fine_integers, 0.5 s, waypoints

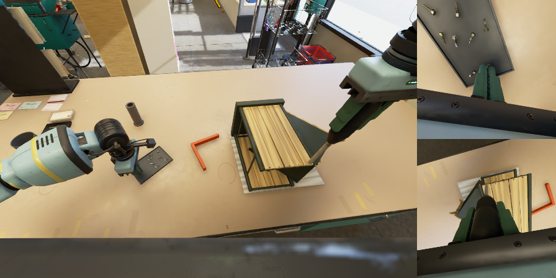R 399 -276 336, 0 0 -100, -11 99 0, 36. L 455 262 22, 0 0 -100, -99 -14 0, 2. Base. Head 0 52. Camera 179 0 567, 62 0 -79, 0 -100 0
39863,-27557,33569,-1711,31331,12,3584,45475,26182,2175,-23701,20614,59,176,0,0,0,-9,9080

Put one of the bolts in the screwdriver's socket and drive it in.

39938,-27644,32983,-1717,31368,29,2590,46687,21089,7722,-24915,22348,-3255,6,-1,10,1,-10,9079
